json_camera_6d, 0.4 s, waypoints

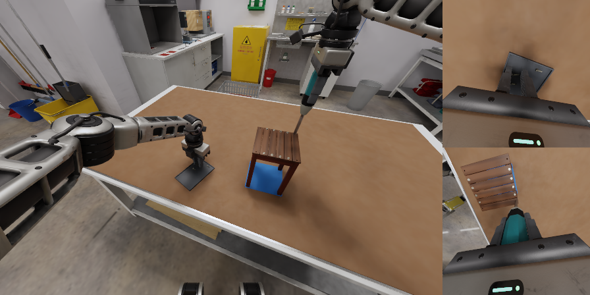R 260 -149 425, 1 72 70, 27 -67 69, 34. L -103 69 665, 0 72 70, 85 37 -38, 20. Base. Head 0 44. Camera 529, 0 -72 -70
{"right": {"position": [0.260, -0.149, 0.425], "rotation": [-0.963, -0.181, 0.201, 0.270, -0.672, 0.689], "gripper": 0.034}, "left": {"position": [-0.103, 0.069, 0.665], "rotation": [0.529, -0.593, 0.607, 0.849, 0.366, -0.382], "gripper": 0.020}, "base": [0.000, 0.000, 0.000], "head": [-0.001, 0.770]}

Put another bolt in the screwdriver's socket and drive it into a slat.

{"right": {"position": [0.260, -0.147, 0.428], "rotation": [-0.962, -0.183, 0.201, 0.272, -0.672, 0.689], "gripper": 0.001}, "left": {"position": [-0.102, 0.057, 0.654], "rotation": [0.529, -0.589, 0.611, 0.848, 0.368, -0.381], "gripper": 0.018}, "base": [0.000, 0.000, 0.000], "head": [-0.001, 0.769]}
